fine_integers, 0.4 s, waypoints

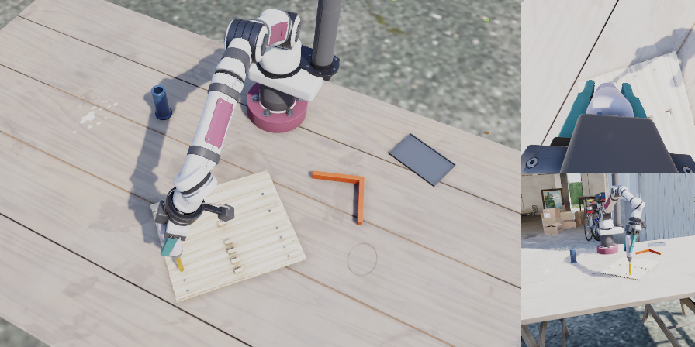R 544 16 162, 13 -31 -94, -91 -41 0, 36. Camera 862 392 1091, -49 -25 -83, -46 89 0
54396,1635,16248,24531,-15910,4190,3580

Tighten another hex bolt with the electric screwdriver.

54396,1634,16148,24546,-15909,4183,2575
